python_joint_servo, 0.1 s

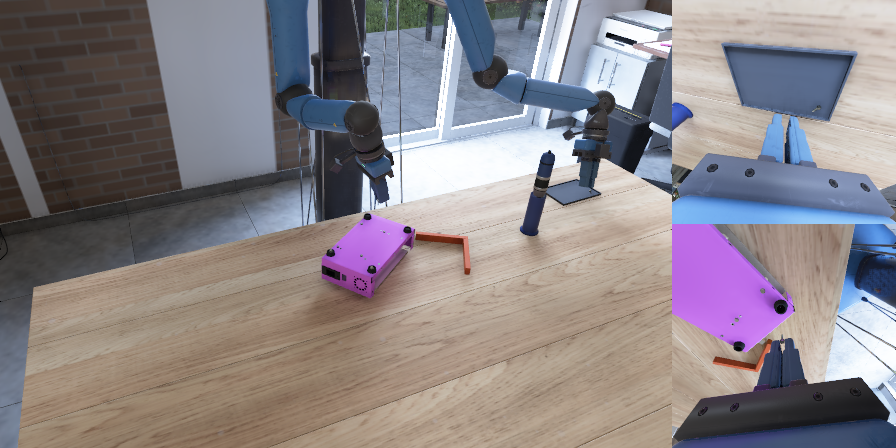R joints -11 -5 112 17 -104 -78, 388 -95 887, -1 28 -96, -100 -5 0, 6. L joints 55 20 65 24 -84 -63, 424 549 808, 34 -22 -92, 12 97 -19, 10. Torso joints 745. Base. Camera 1356 -606 1547, -77 31 -56, 37 93 0
right.servo_j([-0.185, -0.096, 1.961, 0.291, -1.819, -1.361])
right.gripper.move(0.006)
left.servo_j([0.959, 0.342, 1.134, 0.422, -1.471, -1.093])
left.gripper.move(0.010)
torso.move(0.745)
base.move(0.000, 0.000, 0.000)

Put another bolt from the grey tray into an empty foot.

right.servo_j([-0.132, -0.121, 1.964, 0.281, -1.804, -1.399])
right.gripper.move(0.000)
left.servo_j([0.991, 0.359, 1.085, 0.441, -1.354, -1.306])
